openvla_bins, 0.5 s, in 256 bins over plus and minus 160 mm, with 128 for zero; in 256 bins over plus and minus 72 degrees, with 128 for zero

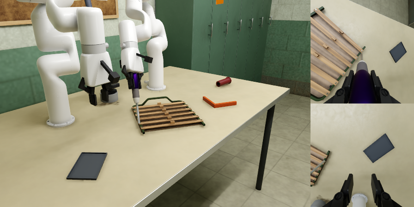R -192 -25 865, 2 93 37, -68 28 -68, 40. L -90 -87 1105, 14 98 -12, -57 -1 -82, 36. Camera 512, -2 -93 -37

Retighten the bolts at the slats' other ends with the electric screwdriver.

128 128 128 128 128 128 115 130 124 124 129 128 128 0
